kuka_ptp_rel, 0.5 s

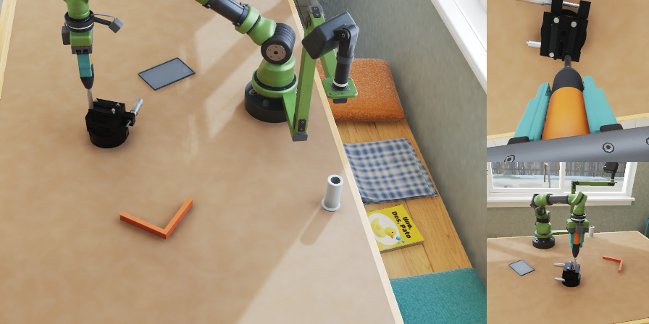R joints 19 55 78 55 -100 125 -8, 515 99 244, 1 0 -100, 1 100 0, 36. Camera 364 1585 1354, -13 -70 -70, -99 14 4

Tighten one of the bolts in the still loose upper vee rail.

PTP_REL {A1 0.08, A2 0.08, A3 0.07, A4 0.18, A5 0.03, A6 -0.16, A7 0.19}
GRIP(25.7)
